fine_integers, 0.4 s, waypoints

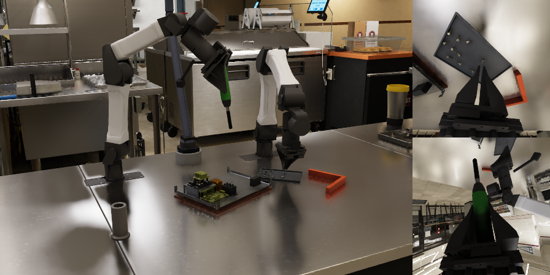R 312 3 1085, 42 60 -68, -81 58 1, 30. L 296 241 796, 1 -1 -100, 20 98 0, 7. Camera 1538 -589 1307, -89 38 -26, 40 92 -2
31247,272,108483,-10767,21057,4853,3043,29580,24064,79593,3228,31164,-81,696

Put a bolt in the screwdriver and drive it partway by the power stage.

24638,3154,107288,-12800,20036,5853,2043,29587,24072,79615,3225,31167,-81,699
